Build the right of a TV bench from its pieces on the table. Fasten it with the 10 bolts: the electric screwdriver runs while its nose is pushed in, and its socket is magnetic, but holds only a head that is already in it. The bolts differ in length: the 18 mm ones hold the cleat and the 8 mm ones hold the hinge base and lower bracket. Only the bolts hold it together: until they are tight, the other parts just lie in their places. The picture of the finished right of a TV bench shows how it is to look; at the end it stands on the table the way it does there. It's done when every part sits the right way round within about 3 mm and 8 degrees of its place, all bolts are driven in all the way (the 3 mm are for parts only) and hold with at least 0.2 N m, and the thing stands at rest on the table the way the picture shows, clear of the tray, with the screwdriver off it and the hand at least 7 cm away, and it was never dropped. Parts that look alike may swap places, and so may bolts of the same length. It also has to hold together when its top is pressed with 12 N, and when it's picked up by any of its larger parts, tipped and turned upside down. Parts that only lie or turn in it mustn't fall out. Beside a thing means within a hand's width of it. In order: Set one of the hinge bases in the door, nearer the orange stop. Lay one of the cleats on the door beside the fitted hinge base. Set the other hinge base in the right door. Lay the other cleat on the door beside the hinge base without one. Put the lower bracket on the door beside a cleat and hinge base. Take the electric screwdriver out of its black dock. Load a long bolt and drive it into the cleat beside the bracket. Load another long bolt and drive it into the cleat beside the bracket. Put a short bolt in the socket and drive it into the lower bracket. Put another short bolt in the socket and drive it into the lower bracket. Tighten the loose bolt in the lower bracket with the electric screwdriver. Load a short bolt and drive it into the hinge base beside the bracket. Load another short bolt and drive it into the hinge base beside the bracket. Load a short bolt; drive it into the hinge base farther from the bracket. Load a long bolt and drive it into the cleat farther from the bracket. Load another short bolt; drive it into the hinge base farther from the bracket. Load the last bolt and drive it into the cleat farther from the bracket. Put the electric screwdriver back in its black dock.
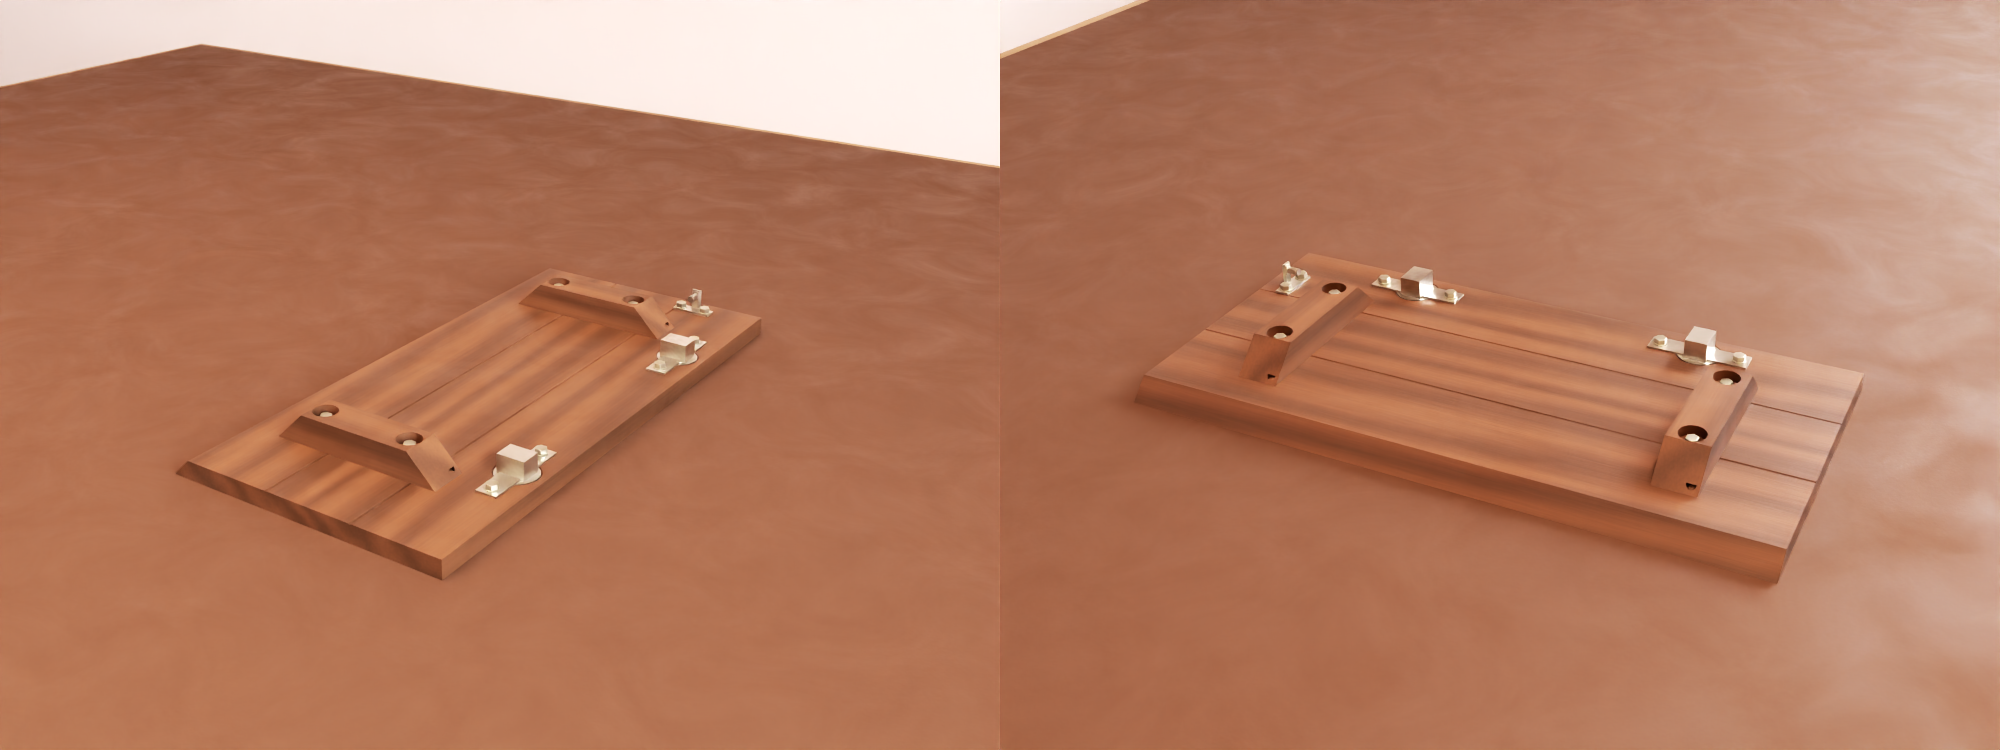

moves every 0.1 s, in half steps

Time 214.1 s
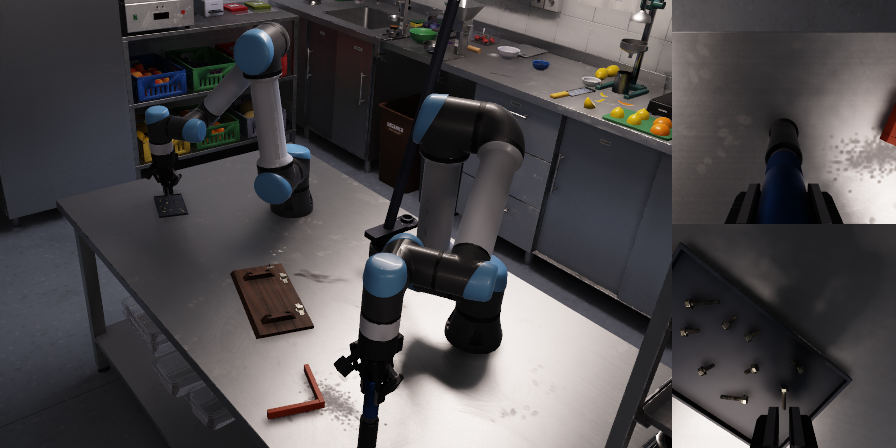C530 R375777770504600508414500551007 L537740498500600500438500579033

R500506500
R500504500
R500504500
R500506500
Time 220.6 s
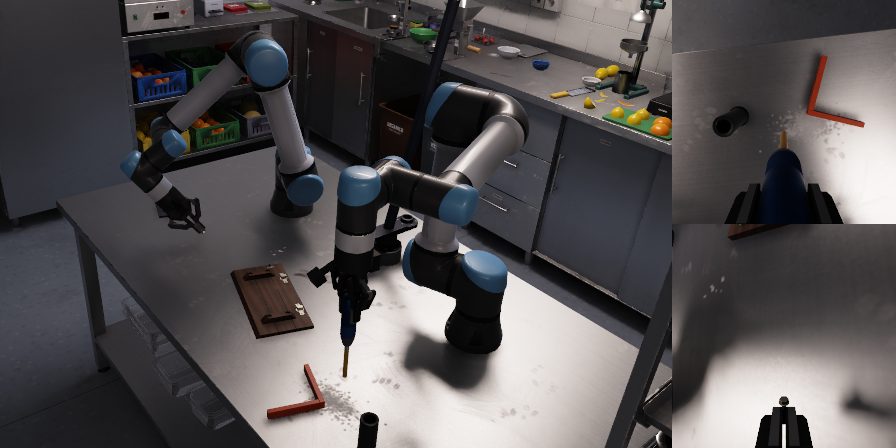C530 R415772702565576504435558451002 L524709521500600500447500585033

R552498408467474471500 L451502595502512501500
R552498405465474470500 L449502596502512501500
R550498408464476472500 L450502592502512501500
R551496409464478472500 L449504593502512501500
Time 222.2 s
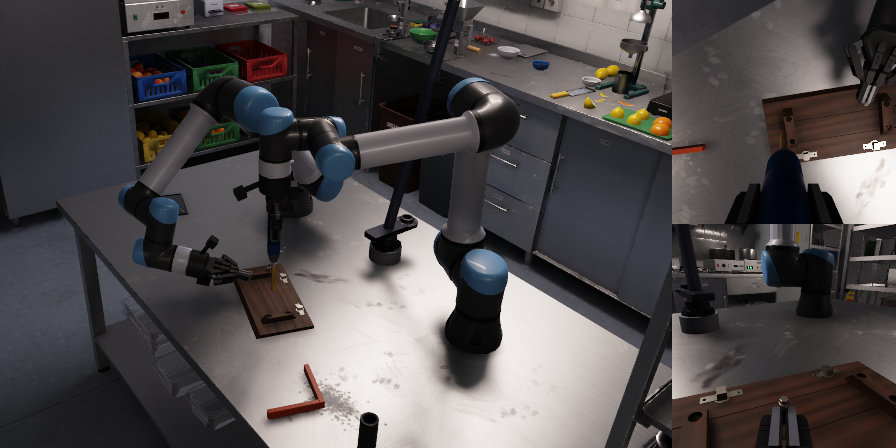C530 R459769636598520497497498400002 L478713605499600499482500598033

L449504593502512501500
R500500500 L450504592502512501500
L450504592502512501500
L450504592502512501500
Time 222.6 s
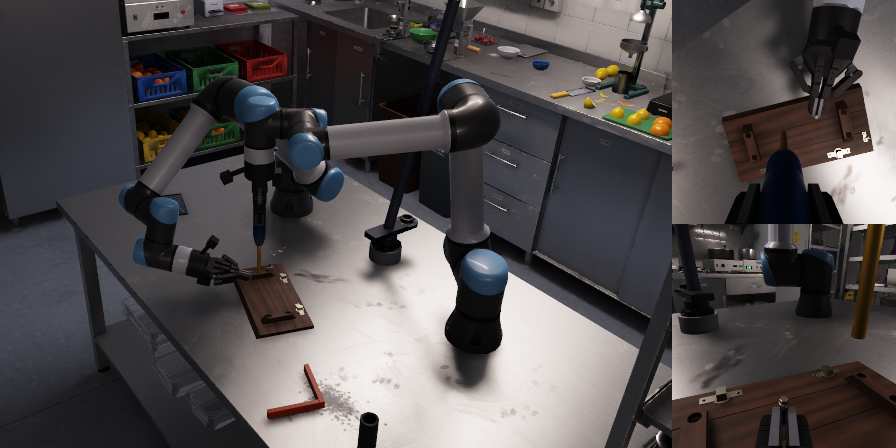C530 R459769636598520497497498400002 L469714623499600500489500599033

L455510580502510501500
L465516562502508501500
L479522537502506501500
L492524512
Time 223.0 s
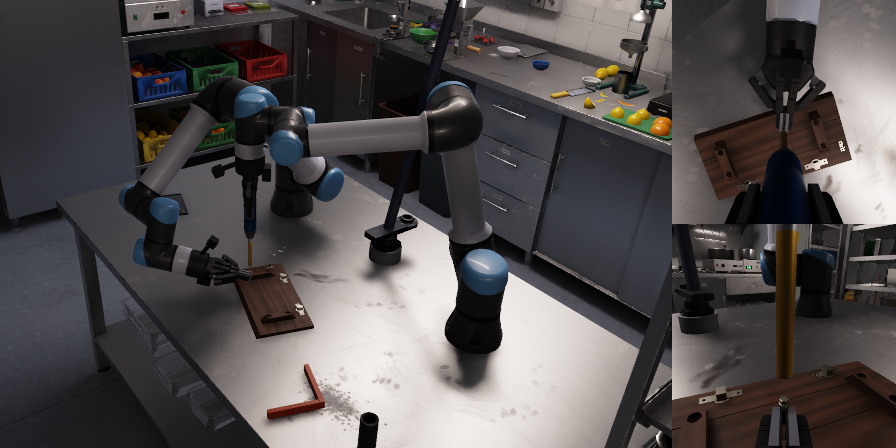C530 R459769636598520497497498400002 L461718637499600500496500600033

L497516500
hold
L501498498
R500500500
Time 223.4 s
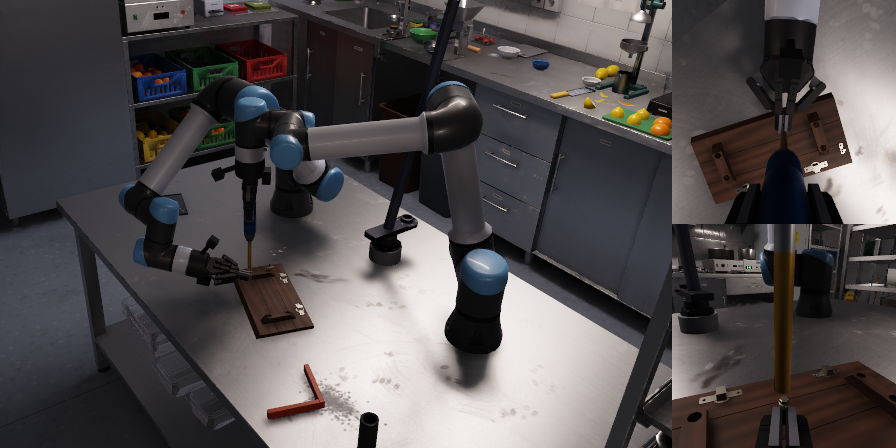C530 R458769636598520497497498400002 L461720637499600500496500600033

hold
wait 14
L500500500500500497500
L500500500500500494500
L500502500
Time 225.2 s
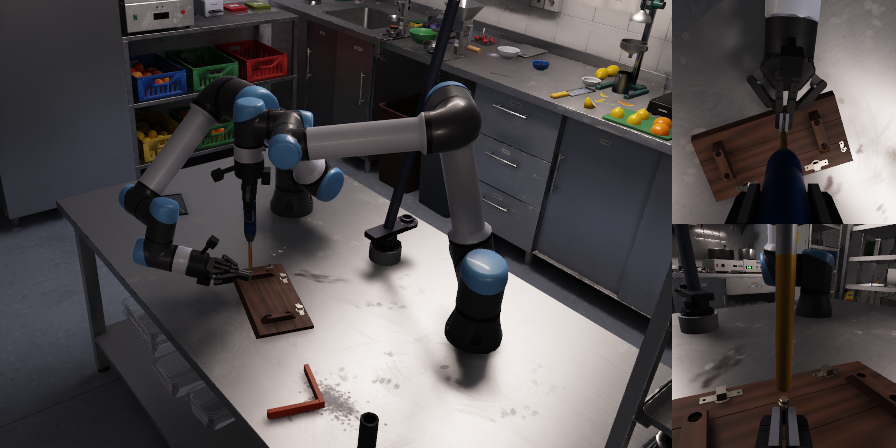C530 R458769636598520497497498400002 L461720636501600500496500600033

L500500500
L500500500
L500500500
L500502500
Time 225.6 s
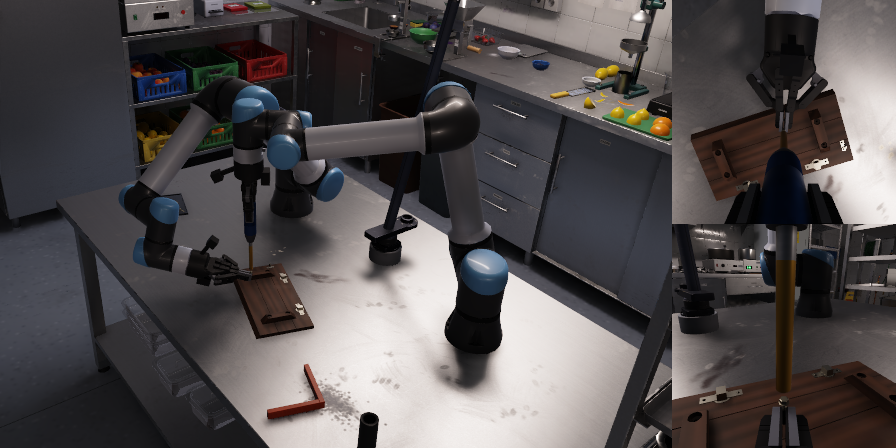C530 R458769636598520497497498400002 L461720636501600500496500600033

hold
L500500500
L500500500
L500502500
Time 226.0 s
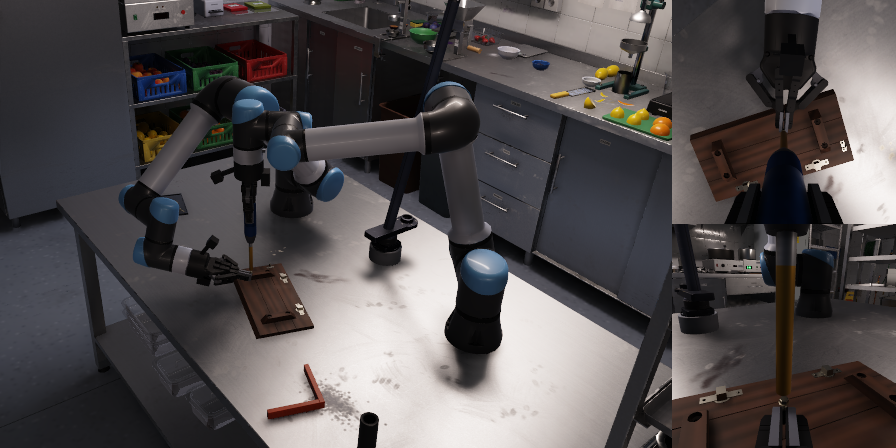C530 R458769636598520497497498400002 L461721636501600500496500600033

L500502500
hold
L500500500
L500502500
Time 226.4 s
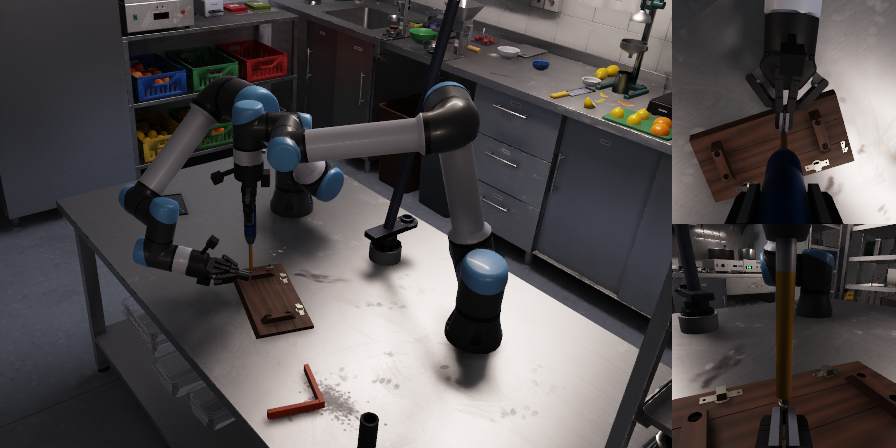C530 R458769636598520497497498400002 L461722636501600500496500600033

L500502500
hold
L500500500
hold
hold
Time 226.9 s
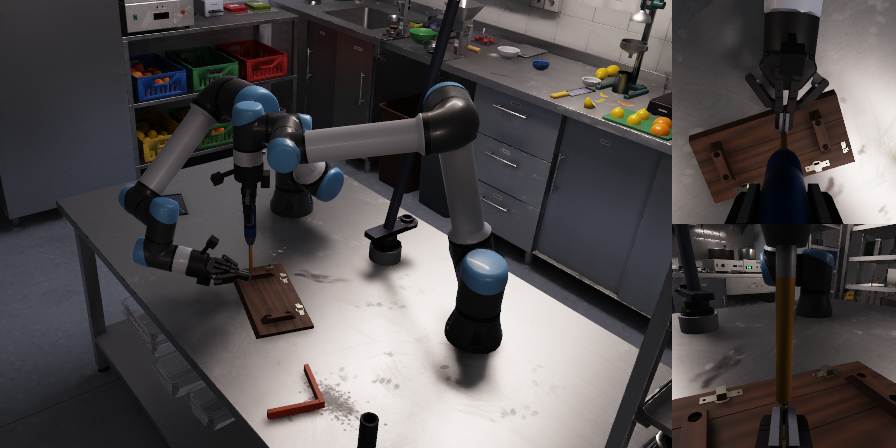C530 R458769636598520497497498400002 L461722636501600500496500600033

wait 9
L499498502498500499500
hold
hold
hold
L500500500
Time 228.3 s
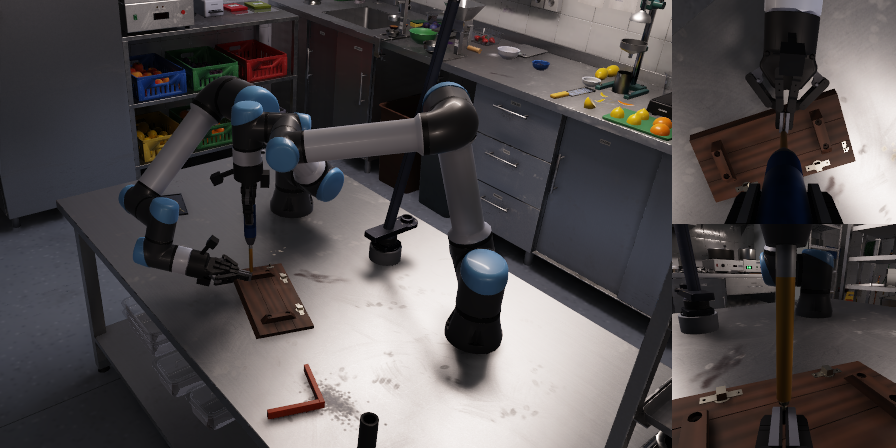C530 R458769636598520497497498400002 L461722637502600499496501600033

L500502500
hold
L500500500500492500500
L500500500500478500500
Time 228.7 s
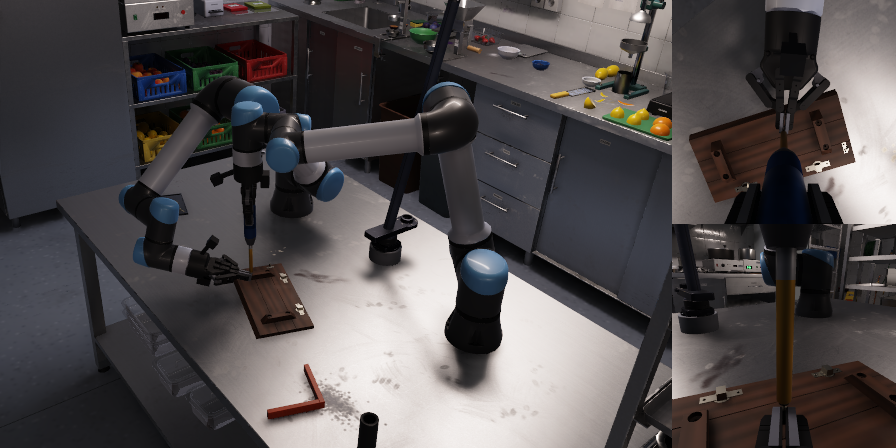C530 R458769636598520497497498400002 L461723637502600499495501600033

L500500500500470500500
L500500500500466500500
L498498499500466500500
L500498497500468500500
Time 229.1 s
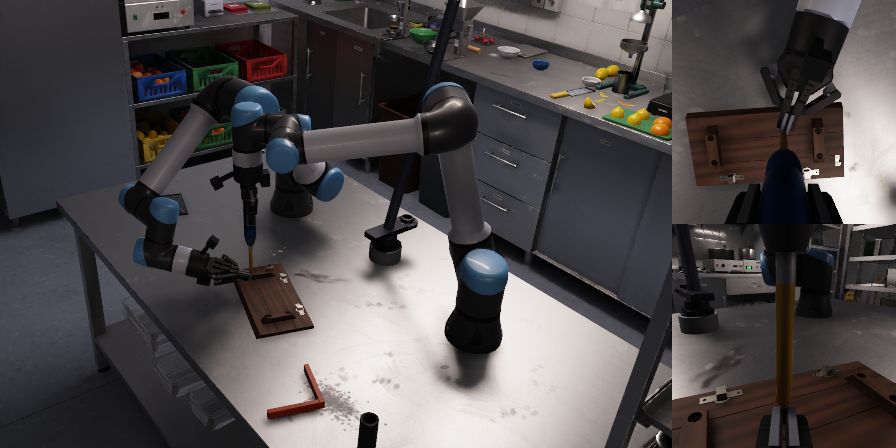C530 R458769636598520497497498400002 L461723637502600500469501595033

L501498498500468500500
L500498500500468500500
L500498500500466500500
L500498500500466500500
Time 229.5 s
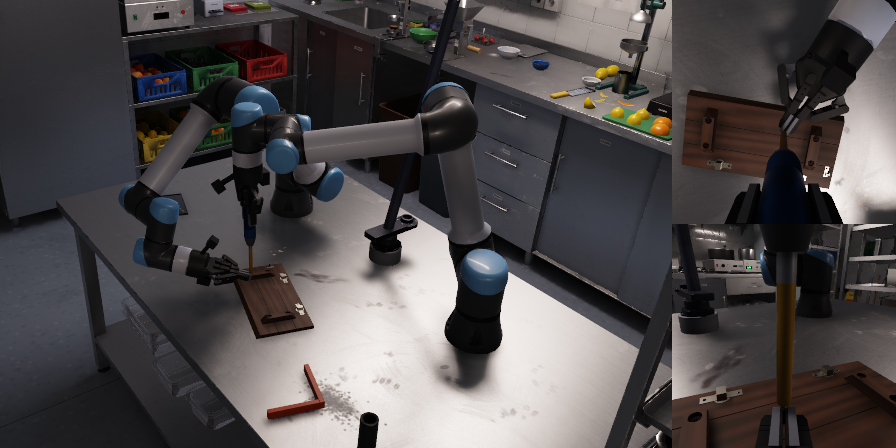C530 R458769636598520497497498400002 L461723636502600500447501585033

L501496498500468500500
L501498498500468500500
L501498498500466500500
L498498499500468500500
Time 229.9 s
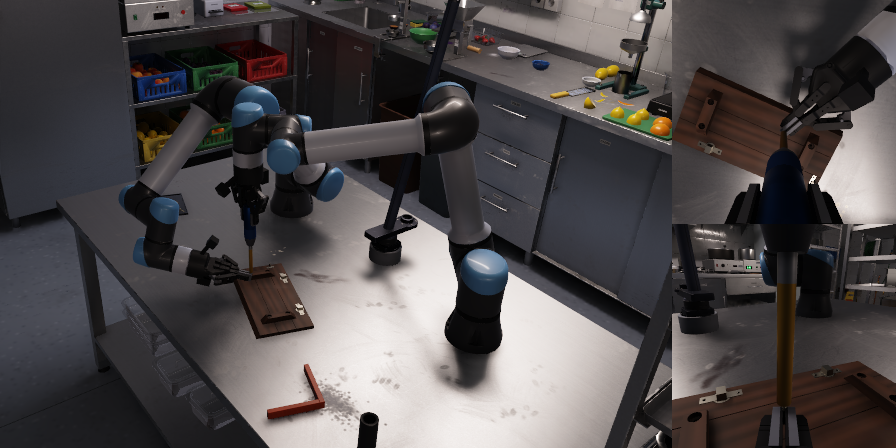C530 R458769636598520497497498400002 L461723636501600500430501571033

L498496499500468500500
L500498500500468500500
L501498498500466500500
L501498498500468500500
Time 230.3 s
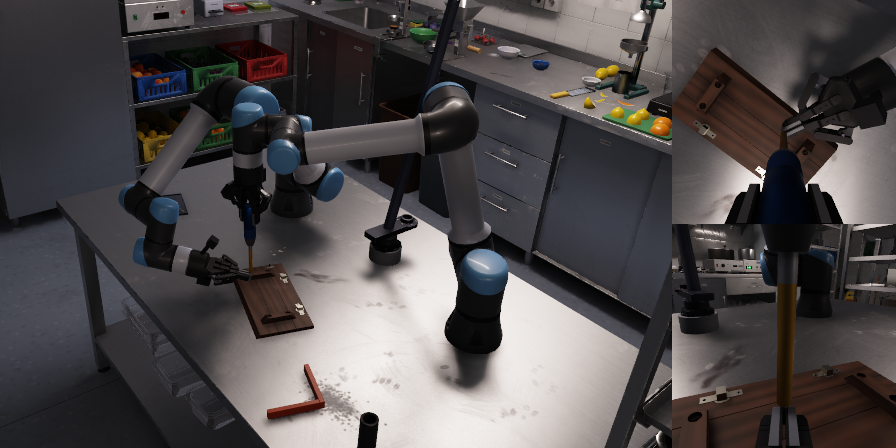C530 R458769636598520497497498400002 L461723636501600501413501549033

L501498498498468499500
L500498500498468499500
L500498500498476499500
L500498500500488500500
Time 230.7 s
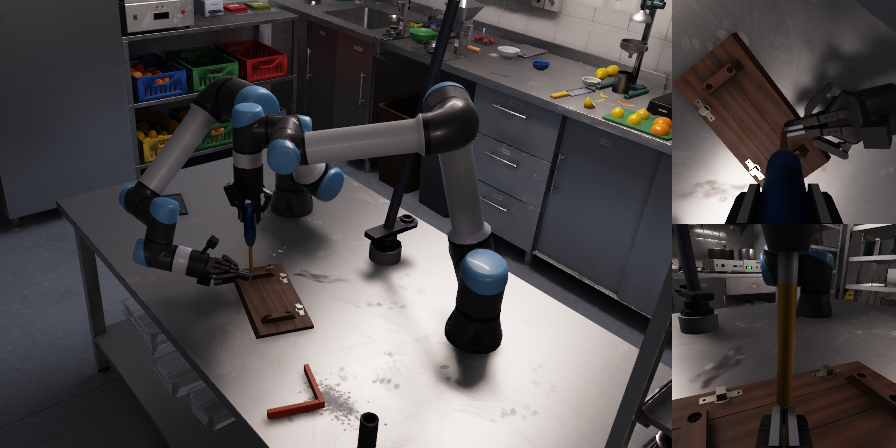C530 R459769636598520497497498400002 L461723636501600501404501528033

L501500498500498500500
hold
L500498500
hold
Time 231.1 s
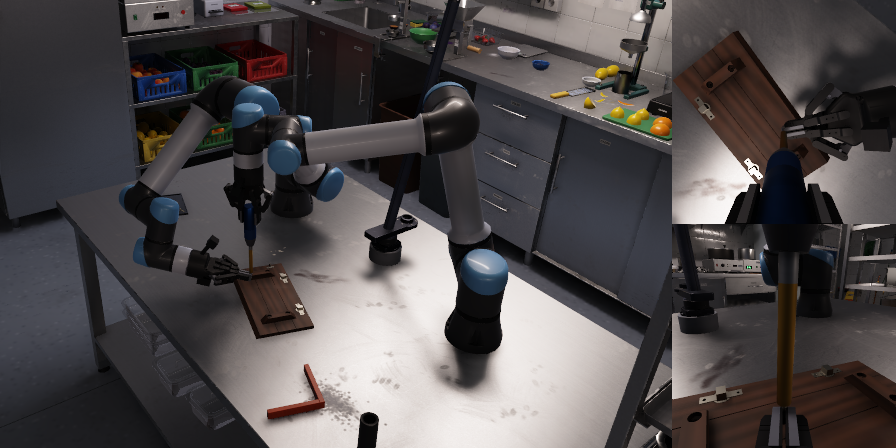C530 R459769636598520497497498400002 L461723636501600501404501527033

hold
hold
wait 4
R500500500500500500514
R500500500500500500504
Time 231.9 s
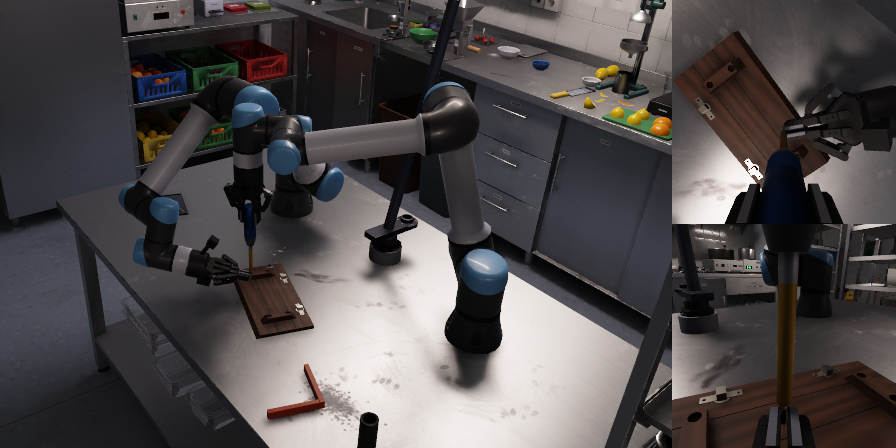C530 R459769636598520497497498400020 L461723636501600501404501527033

hold
hold
hold
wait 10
R497500500 L500500503
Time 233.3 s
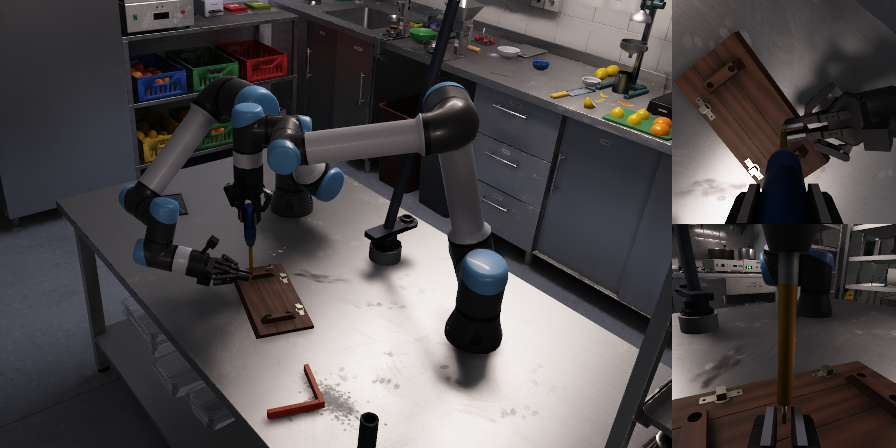C530 R458769636598520497497498400010 L461723636501600501404501527033

R486498501 L498500511
R479498500500500503500 L496504526
R483504501501500514500 L496506544
R492512501502500525500 L497510556499500502500
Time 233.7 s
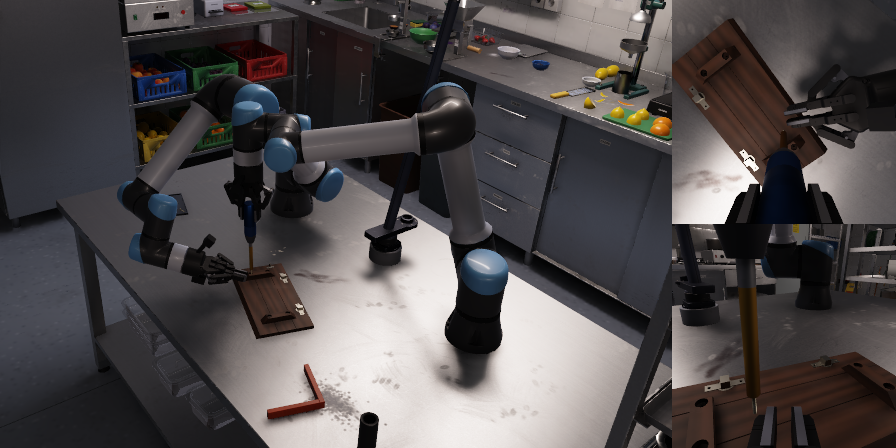C530 R455769636597524497497498400010 L460724642501600501404501527033

R499516502502500531500 L495512551
R504518501504500532500 L496516541
R510520501504500532500 L495518530502500501500
R508520499502502528500 L496518523
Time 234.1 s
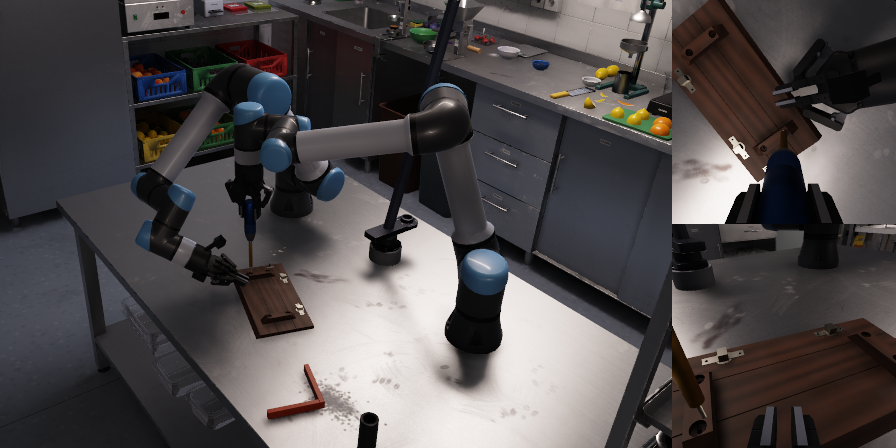C530 R456773637589545498497500400010 L459728651501600500404501527033

R504520501500502518500 L498516511
R503518500499500510500 L500514503
hold
R500502500
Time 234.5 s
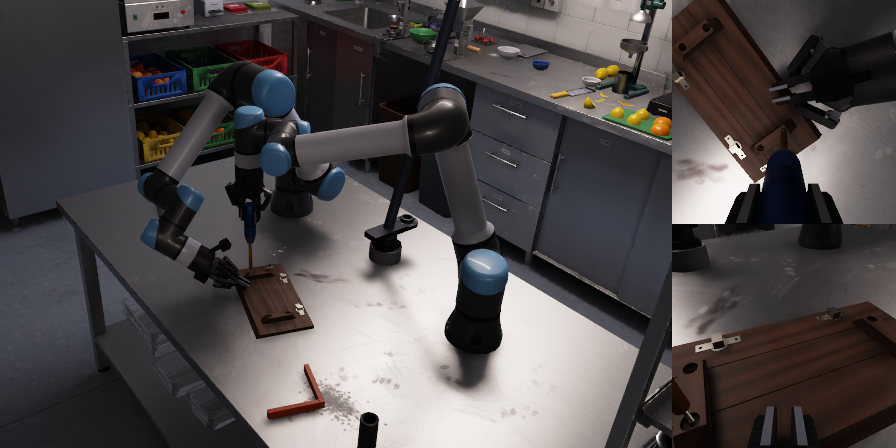C530 R457777637585553497497500400010 L459731652500600500404500527033

L500498500
hold
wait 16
L502498501
L502498504499500502500
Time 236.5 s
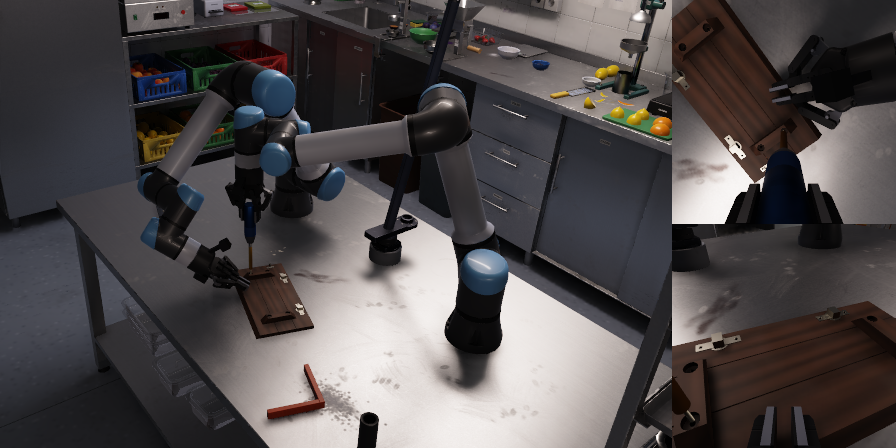C530 R456777637585553497497500400010 L459731652500600500404500527033

hold
hold
hold
L500500500
L500502500
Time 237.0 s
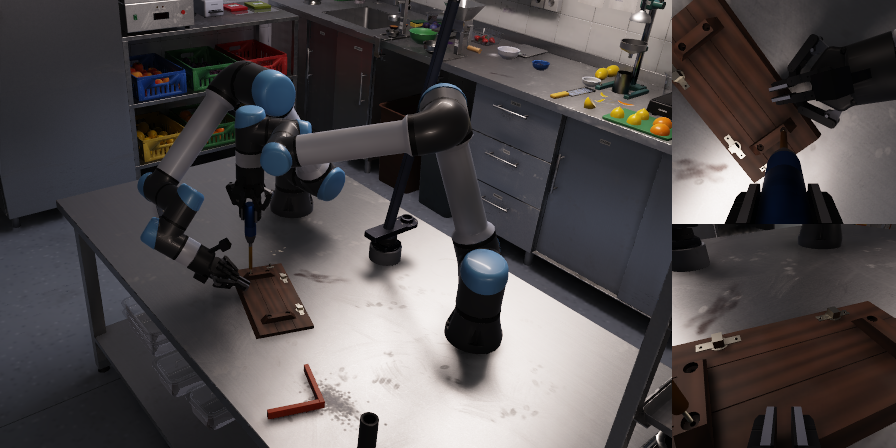C530 R456777637585553497497500400010 L459731653500600500404500527033

hold
L500500500
L500500500
L500502500
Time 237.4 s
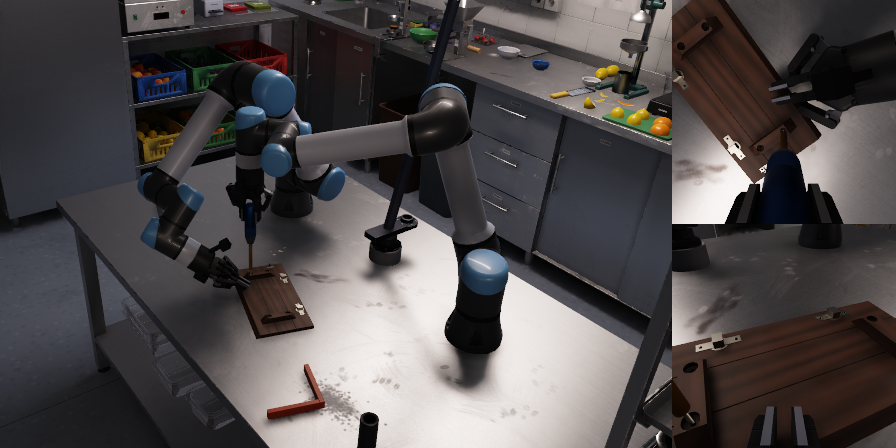C530 R456777637585553497497500400010 L459732653500600500404500527033

L500502500
hold
L500500500
L500502500
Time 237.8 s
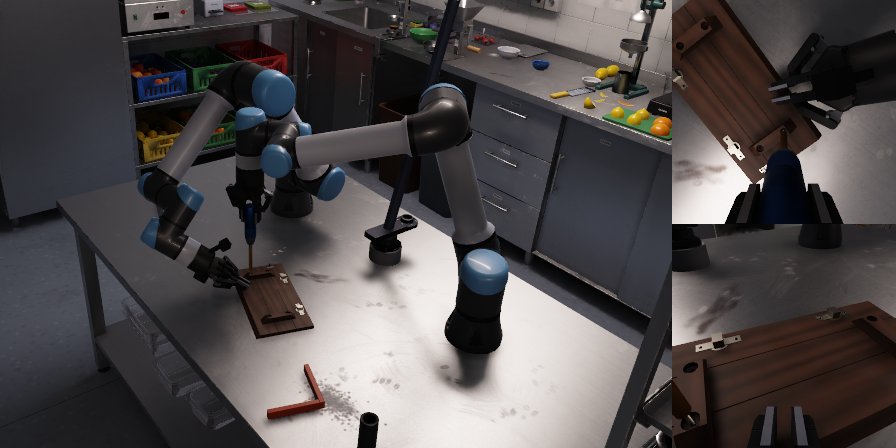C530 R456777637585553497497500400010 L459732653500600500404500527033

L500502500
L500502500
L500504500
L500504500
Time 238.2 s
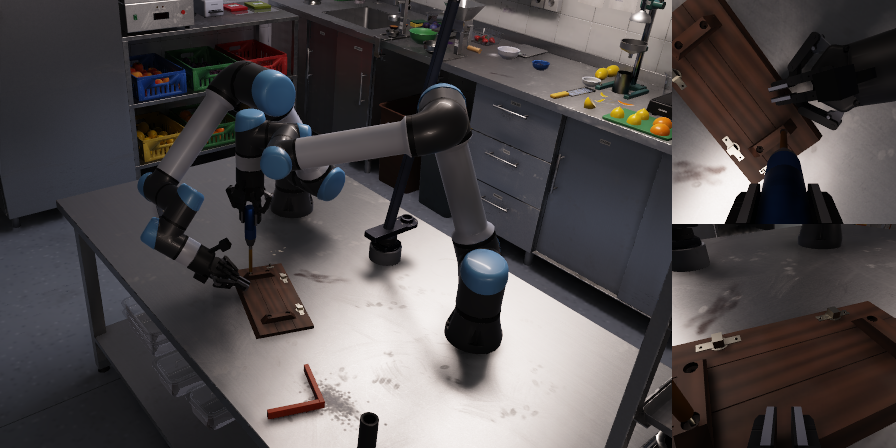C530 R456777637585553497497500400010 L459733653500600500404500527033

L500504500
L500504500
L500504500
L500502500
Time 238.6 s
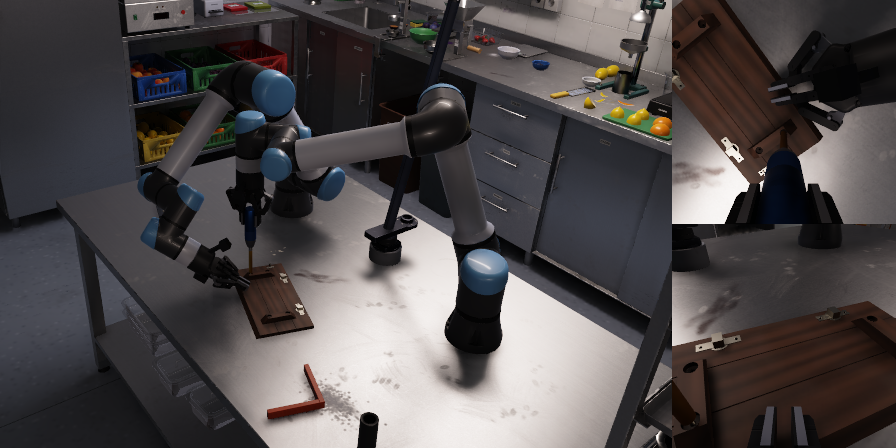C530 R456777637585553497497500400010 L459735653500600500404500527033

L500502500
hold
L500502500
L500498500
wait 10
L500500500
R500504500 L500506500
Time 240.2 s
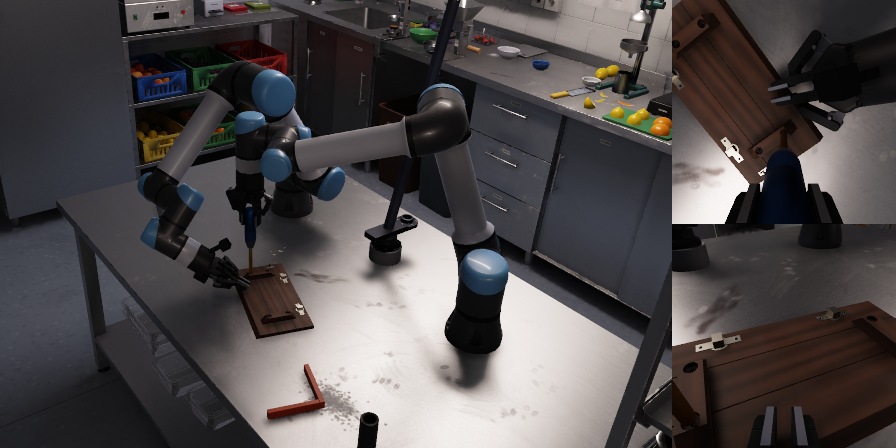C530 R456777637585553497497500400010 L459735653500600500404500527033

R500506500 L500510500
R500508500 L500512500
R500508500
R500508500
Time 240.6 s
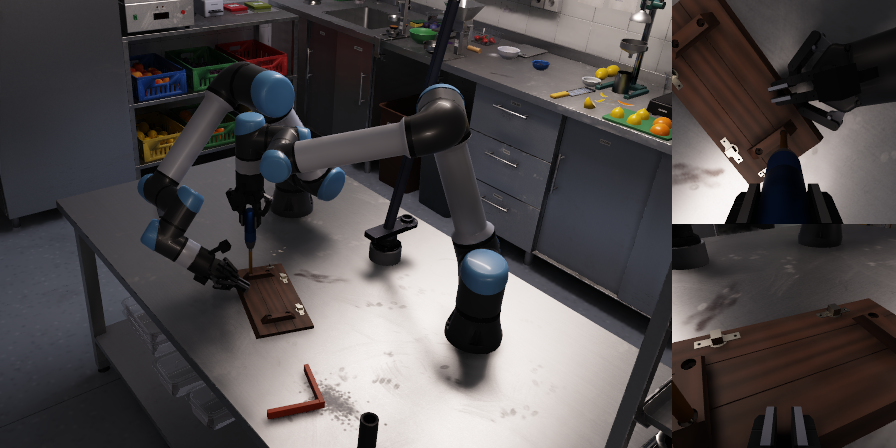C530 R456778637585553497497500400010 L459736653500600500404500527033

R500508500 L500508500
L500510500
hold
hold
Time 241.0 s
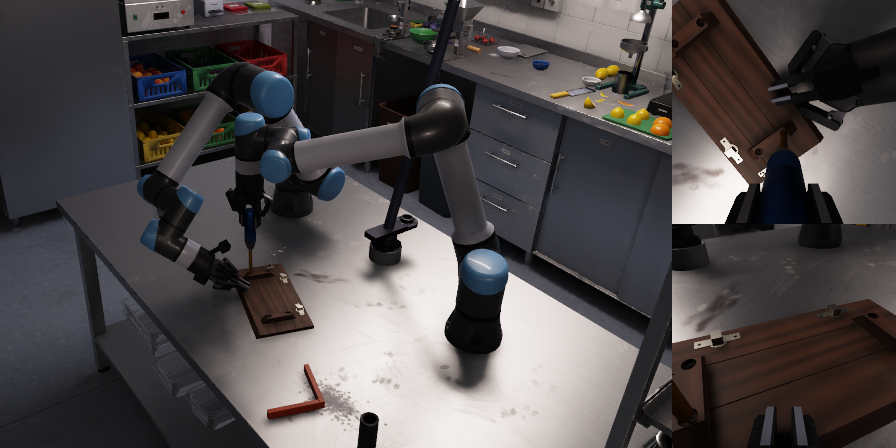C530 R456778637585552497497500400010 L459736653500600500404500527033

hold
R500506500 L500510500
hold
hold
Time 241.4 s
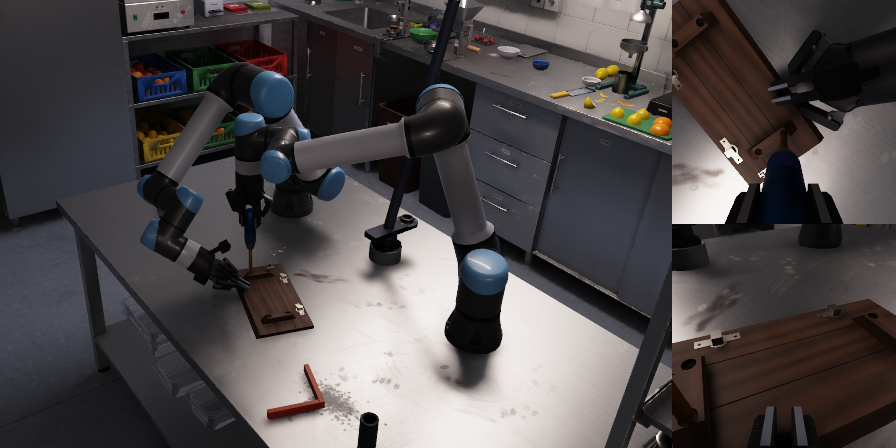C530 R456778637585552497497500400010 L459736653500600500404500527033

hold
R500508500 L501510498
hold
hold
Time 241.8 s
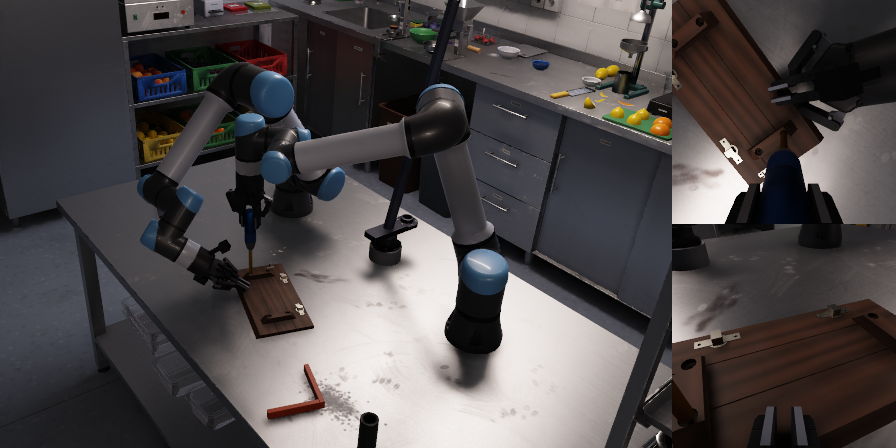C530 R456778637585552497497500400010 L459736653500600500404500527033

R500506500
L500510500
hold
R500508500
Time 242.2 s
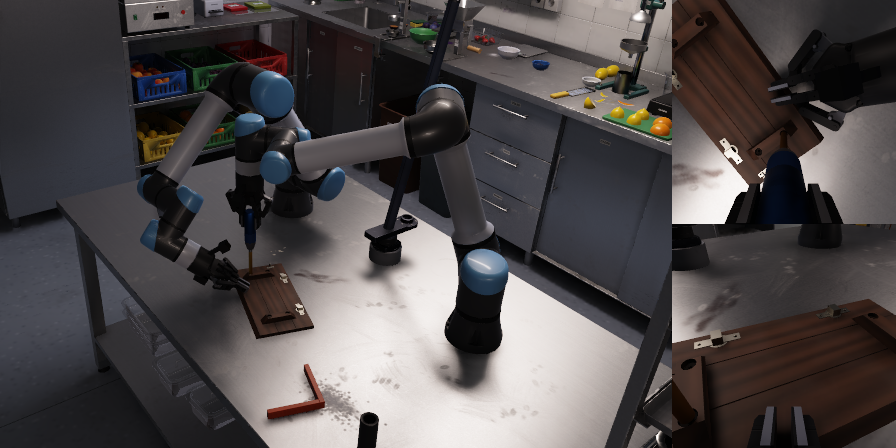C530 R456778637585552497497500400010 L459736653500600500404500527033

hold
hold
hold
hold
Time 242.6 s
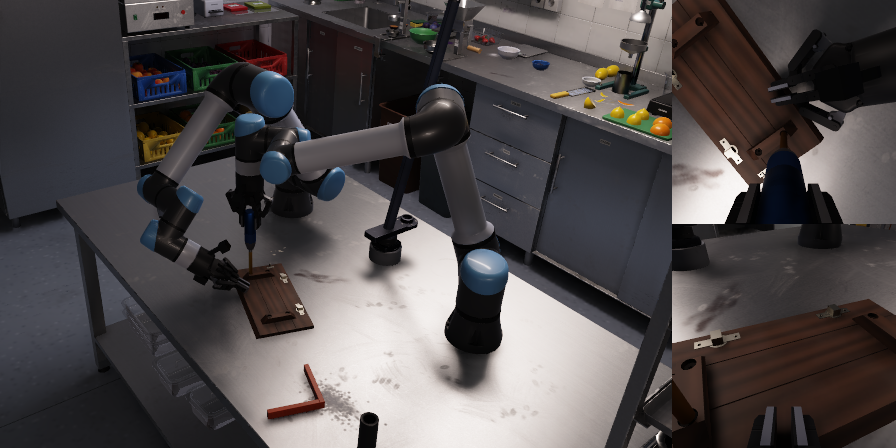C530 R456778637585552497497500400010 L459736653500600500404500527033

hold
hold
hold
hold
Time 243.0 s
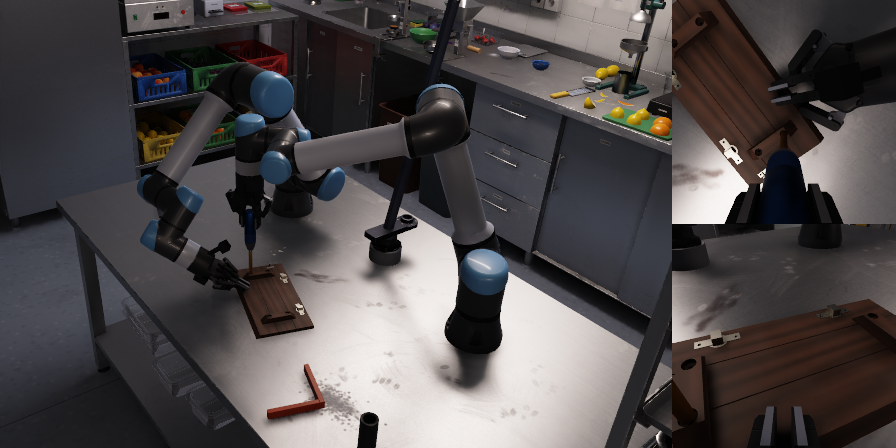C530 R456778637585552497497500400010 L459736653500600500404500527033

hold
hold
L500510500
hold
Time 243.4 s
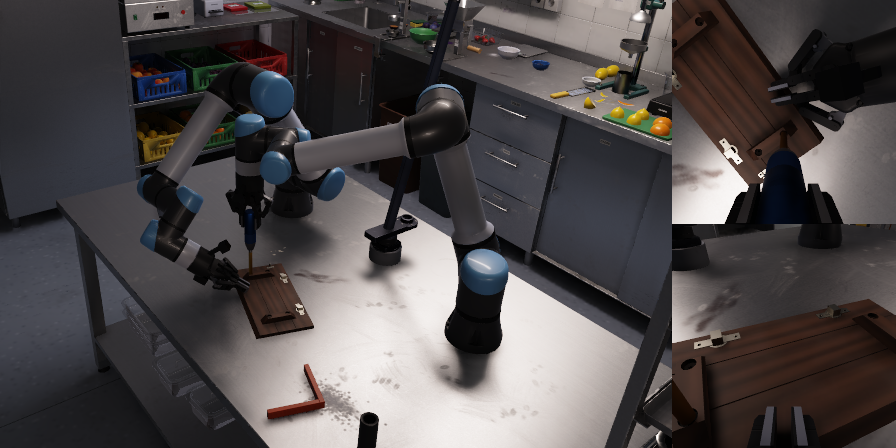C530 R456778637585552497497500400010 L459737653500600500404500527033

hold
hold
hold
hold
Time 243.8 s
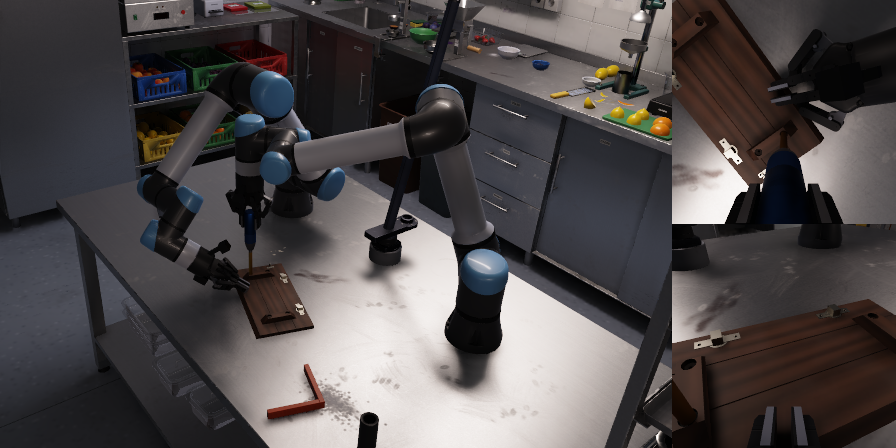C530 R456778637585552497497500400010 L459737653500600500404500527033

L502510501
hold
hold
hold
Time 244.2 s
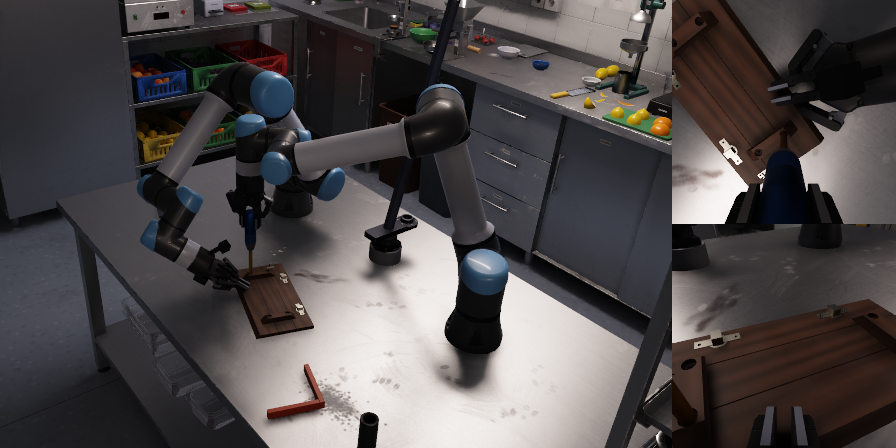C530 R456778637585552497497500400010 L459737653500600499404500527033

hold
hold
hold
L500510500
